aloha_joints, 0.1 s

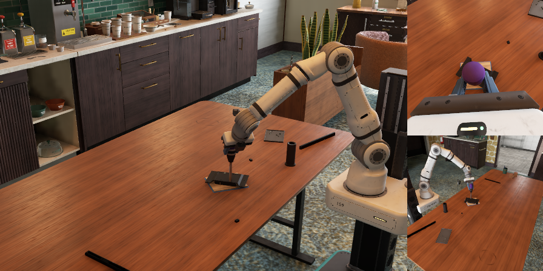R joints 39 21 110 -50 53 112, 366 -428 162, -30 -54 -78, -87 49 0, 37. Torso joints 380. Base. Camera 1685 611 930, -69 -62 -39, -67 74 0
[0.688, 0.364, 1.920, -0.868, 0.928, 1.957, 0.34, 0.380, 0.000, 0.000, 0.000]

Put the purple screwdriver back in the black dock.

[0.688, 0.358, 1.914, -0.854, 0.939, 1.938, 0.01, 0.380, 0.000, 0.000, 0.000]
